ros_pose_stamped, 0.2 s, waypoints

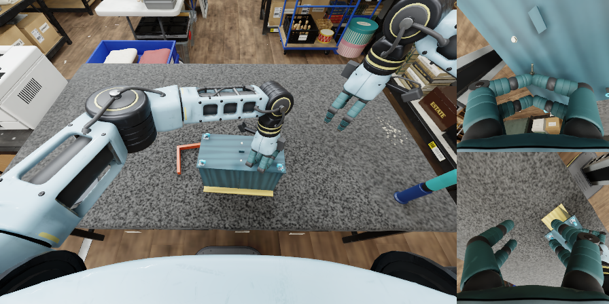R 453 -295 1103, 0 0 -100, -70 71 0, 56, tips 19 -36 131, 19 36 131, -19 36 131, -19 -36 131. L 386 -107 949, -25 -1 -97, 78 -59 -20, 0, tips 19 5 109, 19 -7 110, -19 -5 109, -19 6 109. Base. Head 0 58. Camera 123 -2 1452, 53 0 -85, 0 -100 0
right_pose: {position: {x: 0.4528, y: -0.2948, z: 1.1027}, orientation: {x: 0.380, y: -0.925, z: 0.000, w: 0.002}}
right_gripper: {position: 0.0556}
right_thumb: {thumb_x: 0.0187, thumb_y: -0.0362, thumb_z: 0.1307}
right_index: {index_x: 0.0186, index_y: 0.0355, index_z: 0.1312}
right_middle: {middle_x: -0.0186, middle_y: 0.0359, middle_z: 0.1309}
right_ring: {ring_x: -0.0186, ring_y: -0.0358, ring_z: 0.1308}
left_pose: {position: {x: 0.3857, y: -0.1066, z: 0.9489}, orientation: {x: -0.885, y: -0.448, z: 0.116, w: 0.054}}
left_gripper: {position: 0.0000}
left_thumb: {thumb_x: 0.0186, thumb_y: 0.0052, thumb_z: 0.1090}
left_index: {index_x: 0.0186, index_y: -0.0070, index_z: 0.1097}
left_middle: {middle_x: -0.0186, middle_y: -0.0052, middle_z: 0.1092}
left_ring: {ring_x: -0.0186, ring_y: 0.0061, ring_z: 0.1089}
base: {forward: 0.0000, left: 0.0000, turn_left: 0.000}
head: {pan: 0.001, tilt: 1.013}

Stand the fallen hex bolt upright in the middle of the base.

right_gripper: {position: 0.0559}
right_thumb: {thumb_x: 0.0187, thumb_y: -0.0364, thumb_z: 0.1308}
right_index: {index_x: 0.0186, index_y: 0.0358, index_z: 0.1312}
right_middle: {middle_x: -0.0186, middle_y: 0.0363, middle_z: 0.1310}
right_ring: {ring_x: -0.0186, ring_y: -0.0356, ring_z: 0.1308}
left_pose: {position: {x: 0.3803, y: -0.1133, z: 0.9619}, orientation: {x: -0.885, y: -0.448, z: 0.116, w: 0.054}}
left_thumb: {thumb_x: 0.0186, thumb_y: 0.0014, thumb_z: 0.1066}
left_index: {index_x: 0.0186, index_y: -0.0004, index_z: 0.1050}
left_middle: {middle_x: -0.0186, middle_y: 0.0002, middle_z: 0.1057}
left_ring: {ring_x: -0.0186, ring_y: 0.0008, ring_z: 0.1055}
